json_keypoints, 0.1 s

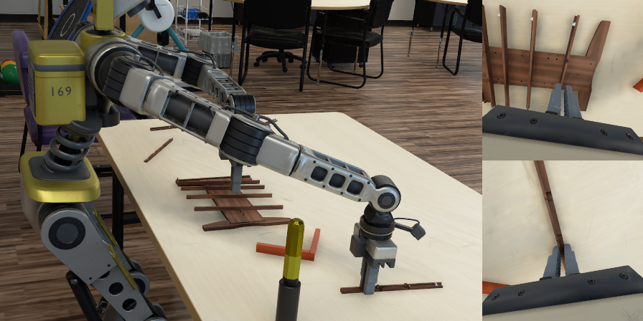R 479 -557 772, 0 1 -100, -15 -99 -1, 9. L 343 -139 835, 0 0 -100, -17 -99 0, 8. Base. Camera -263 -1587 1481, 37 86 -34, 93 -37 7
{"right": {"points": [478.6, -557.9, 892.1, 480.7, -542.4, 772.2, 476.3, -571.5, 772.0]}, "left": {"points": [342.6, -138.0, 954.8, 340.5, -152.1, 834.9, 345.3, -124.9, 834.8]}, "base": [0.0, 0.0, 0.000]}

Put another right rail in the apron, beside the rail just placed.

{"right": {"points": [478.7, -557.7, 896.6, 480.0, -546.6, 776.7, 477.1, -566.4, 776.5]}, "left": {"points": [349.3, -130.6, 956.8, 341.6, -161.9, 837.0, 354.4, -100.5, 836.6]}, "base": [-0.1, 0.0, 0.000]}
